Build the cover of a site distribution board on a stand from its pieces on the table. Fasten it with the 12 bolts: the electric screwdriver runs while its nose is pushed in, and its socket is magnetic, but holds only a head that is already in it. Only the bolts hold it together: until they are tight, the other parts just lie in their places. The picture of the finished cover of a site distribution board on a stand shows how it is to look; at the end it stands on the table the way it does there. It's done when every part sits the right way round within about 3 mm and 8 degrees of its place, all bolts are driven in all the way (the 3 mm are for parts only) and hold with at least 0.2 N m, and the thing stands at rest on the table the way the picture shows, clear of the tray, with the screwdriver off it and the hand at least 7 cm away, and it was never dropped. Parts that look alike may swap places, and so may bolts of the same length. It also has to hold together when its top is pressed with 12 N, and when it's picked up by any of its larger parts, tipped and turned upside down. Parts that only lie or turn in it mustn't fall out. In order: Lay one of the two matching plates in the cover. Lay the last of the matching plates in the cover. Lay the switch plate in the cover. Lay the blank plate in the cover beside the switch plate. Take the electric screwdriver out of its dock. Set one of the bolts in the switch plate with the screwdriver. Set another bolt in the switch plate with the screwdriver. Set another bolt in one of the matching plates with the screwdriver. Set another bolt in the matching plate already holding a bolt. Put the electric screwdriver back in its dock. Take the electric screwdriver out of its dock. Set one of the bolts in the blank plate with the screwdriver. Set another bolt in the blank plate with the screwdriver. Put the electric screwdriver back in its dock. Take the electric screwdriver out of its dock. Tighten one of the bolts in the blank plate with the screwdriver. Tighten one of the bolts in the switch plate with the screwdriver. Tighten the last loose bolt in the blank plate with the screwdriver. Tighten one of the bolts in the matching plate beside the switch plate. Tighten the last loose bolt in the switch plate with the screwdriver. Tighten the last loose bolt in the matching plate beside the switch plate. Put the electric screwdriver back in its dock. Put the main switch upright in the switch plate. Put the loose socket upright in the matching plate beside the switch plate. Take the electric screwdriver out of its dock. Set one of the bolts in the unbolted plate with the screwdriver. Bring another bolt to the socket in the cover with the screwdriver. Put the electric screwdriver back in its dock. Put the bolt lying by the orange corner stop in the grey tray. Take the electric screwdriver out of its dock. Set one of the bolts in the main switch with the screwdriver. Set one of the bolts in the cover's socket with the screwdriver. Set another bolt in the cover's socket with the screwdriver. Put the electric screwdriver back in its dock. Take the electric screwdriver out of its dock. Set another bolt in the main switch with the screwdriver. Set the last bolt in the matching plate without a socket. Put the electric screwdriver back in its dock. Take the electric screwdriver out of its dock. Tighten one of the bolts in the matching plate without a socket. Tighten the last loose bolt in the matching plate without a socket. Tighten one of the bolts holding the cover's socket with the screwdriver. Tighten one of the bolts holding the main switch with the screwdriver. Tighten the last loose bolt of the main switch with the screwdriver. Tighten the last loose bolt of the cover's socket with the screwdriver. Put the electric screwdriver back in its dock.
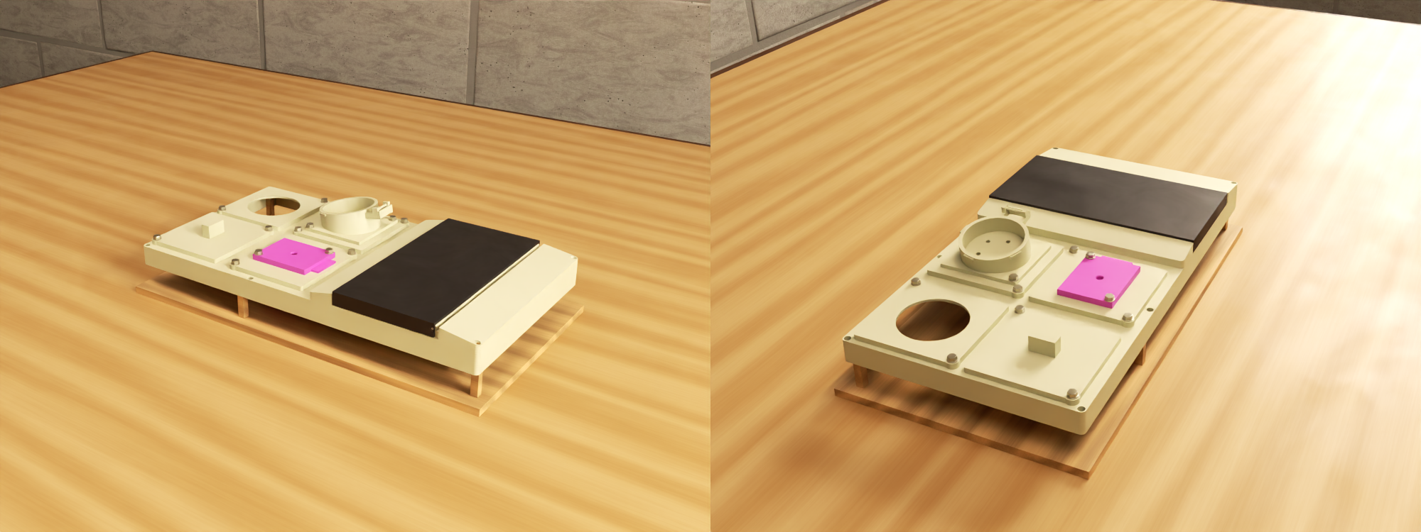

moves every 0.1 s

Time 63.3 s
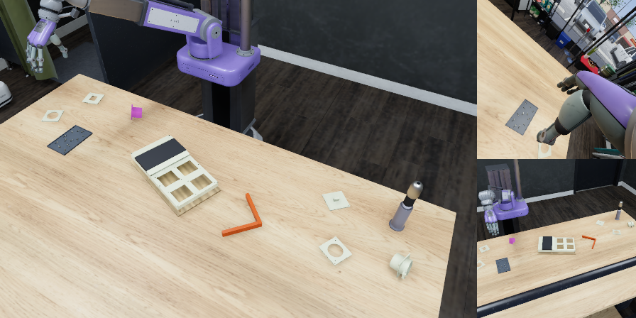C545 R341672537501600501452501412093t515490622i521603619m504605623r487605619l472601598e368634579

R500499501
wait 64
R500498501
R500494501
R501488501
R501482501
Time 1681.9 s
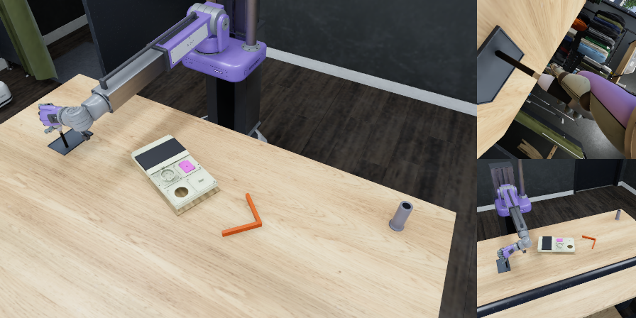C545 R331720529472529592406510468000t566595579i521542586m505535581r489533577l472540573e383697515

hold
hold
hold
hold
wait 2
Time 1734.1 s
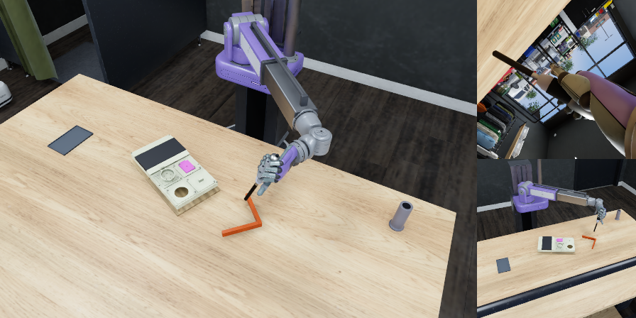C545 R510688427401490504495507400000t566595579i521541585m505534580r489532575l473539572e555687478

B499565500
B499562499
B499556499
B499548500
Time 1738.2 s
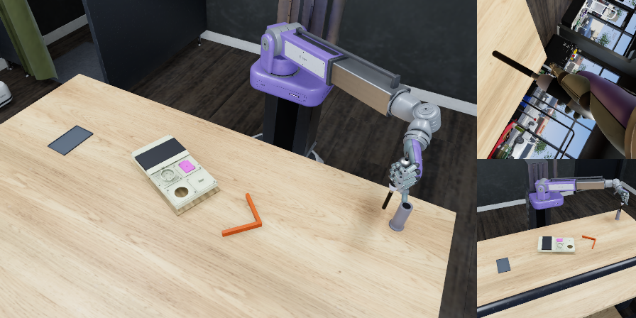C545 R597685413410530469535509407000t566595579i521541585m505534580r489532575l473539572e619667477

R550504516500491500500
R547506515500492500500
R543508514500493499500
R534508512500495499500
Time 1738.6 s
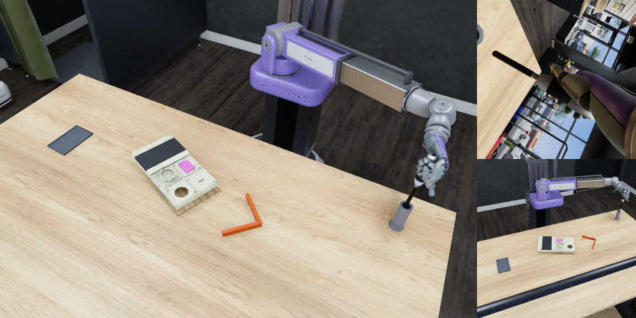C545 R617688419414530459546508411000t566595579i521541585m505534580r489532575l473539572e633670485

R525507509500497499500
R517506507501498499500
R508504504
R502502502
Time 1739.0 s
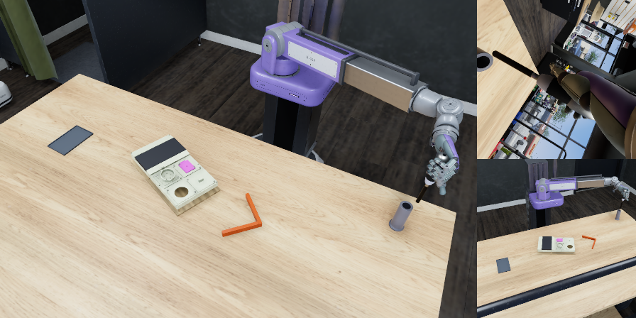C545 R625691422415530456548509413000t566595579i521541585m505534580r489532575l473539572e638673488

R500500501
hold
hold
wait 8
R495499501
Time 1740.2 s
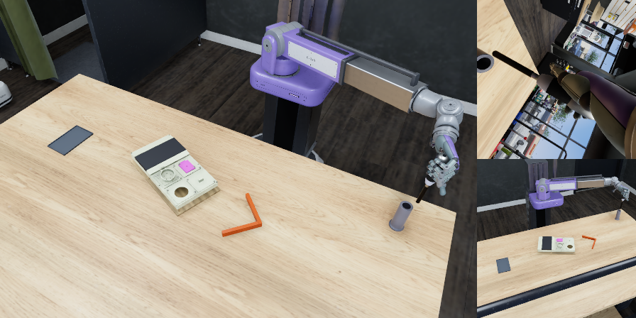C545 R626692422416531456549509413000t566595579i521541585m505534580r489532575l473539572e638673488

R489500501
R484504501
R482509501499500499500
R486514501
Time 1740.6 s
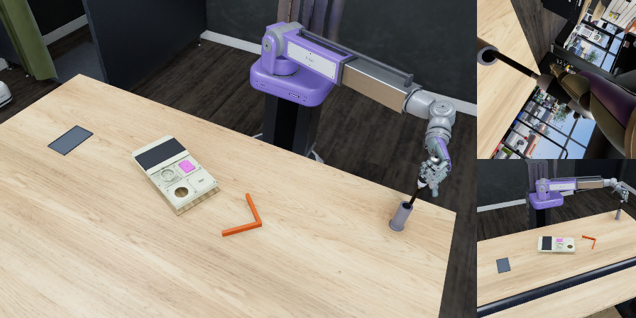C545 R620694422416531456549508413000t566595579i521541585m505534580r489532575l473539572e633675489

R493519500
R498524500
R500527500
R500529501
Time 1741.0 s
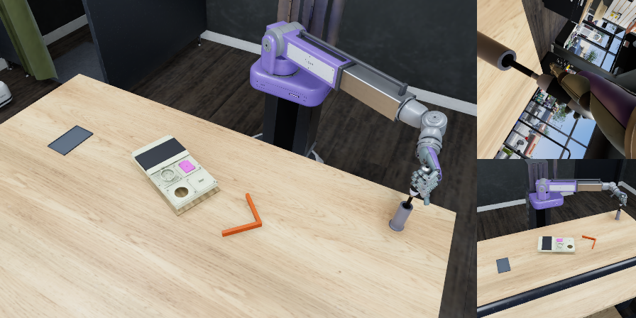C545 R618704422416530456548508413000t566595579i521541585m505534580r489532575l473539572e632684489

R499528502
R499524502
R499516501
R500509501
